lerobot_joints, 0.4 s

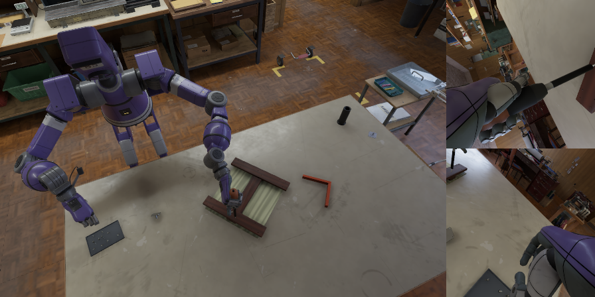R joints 76 49 -34 109 56 -81 19, 556 -211 174, 0 0 -100, 94 35 -1, 5, tips 18 33 107, 18 62 108, 6 43 74, -10 40 66. L joints 97 49 -72 79 14 -38 -14, 746 355 195, 66 68 -33, -69 72 11, 0, tips 65 -96 78, 22 -31 74, 5 -26 67, -11 -26 63. Torso joints 384. Base. Camera 1136 154 1119, -58 19 -79, 37 93 -5
{"right_j1.pos": 76.0, "right_j2.pos": 48.5, "right_j3.pos": -34.0, "right_j4.pos": 109.0, "right_j5.pos": 55.8, "right_j6.pos": -81.3, "right_j7.pos": 19.1, "right_grip.pos": 5, "right_thumb_x.pos": 17.6, "right_thumb_y.pos": 32.6, "right_thumb_z.pos": 106.6, "right_index_x.pos": 18.1, "right_index_y.pos": 61.6, "right_index_z.pos": 108.0, "right_middle_x.pos": 6.4, "right_middle_y.pos": 43.4, "right_middle_z.pos": 74.2, "right_ring_x.pos": -10.0, "right_ring_y.pos": 40.2, "right_ring_z.pos": 66.1, "left_j1.pos": 96.7, "left_j2.pos": 49.2, "left_j3.pos": -72.2, "left_j4.pos": 79.4, "left_j5.pos": 13.7, "left_j6.pos": -38.0, "left_j7.pos": -14.4, "left_grip.pos": 0, "left_thumb_x.pos": 65.4, "left_thumb_y.pos": -96.0, "left_thumb_z.pos": 78.0, "left_index_x.pos": 21.5, "left_index_y.pos": -30.7, "left_index_z.pos": 74.4, "left_middle_x.pos": 5.3, "left_middle_y.pos": -26.4, "left_middle_z.pos": 67.0, "left_ring_x.pos": -11.0, "left_ring_y.pos": -25.9, "left_ring_z.pos": 62.6, "t1.pos": 384.2, "forward.pos": 0.0, "left.pos": 0.0, "turn_left.pos": 0.0}

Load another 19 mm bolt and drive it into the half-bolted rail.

{"right_j1.pos": 76.2, "right_j2.pos": 48.6, "right_j3.pos": -33.9, "right_j4.pos": 109.2, "right_j5.pos": 55.9, "right_j6.pos": -81.4, "right_j7.pos": 19.2, "right_grip.pos": 5, "right_thumb_x.pos": 17.6, "right_thumb_y.pos": 32.8, "right_thumb_z.pos": 106.9, "right_index_x.pos": 18.1, "right_index_y.pos": 60.9, "right_index_z.pos": 107.9, "right_middle_x.pos": 6.4, "right_middle_y.pos": 43.7, "right_middle_z.pos": 73.8, "right_ring_x.pos": -10.0, "right_ring_y.pos": 40.1, "right_ring_z.pos": 65.5, "left_j1.pos": 97.7, "left_j2.pos": 49.6, "left_j3.pos": -73.8, "left_j4.pos": 80.6, "left_j5.pos": 13.4, "left_j6.pos": -38.7, "left_j7.pos": -12.8, "left_grip.pos": 0, "left_thumb_x.pos": 64.5, "left_thumb_y.pos": -95.6, "left_thumb_z.pos": 79.4, "left_index_x.pos": 21.6, "left_index_y.pos": -30.7, "left_index_z.pos": 70.9, "left_middle_x.pos": 5.2, "left_middle_y.pos": -29.0, "left_middle_z.pos": 61.5, "left_ring_x.pos": -11.1, "left_ring_y.pos": -29.0, "left_ring_z.pos": 57.7, "t1.pos": 382.9, "forward.pos": 0.0, "left.pos": 0.0, "turn_left.pos": 0.0}
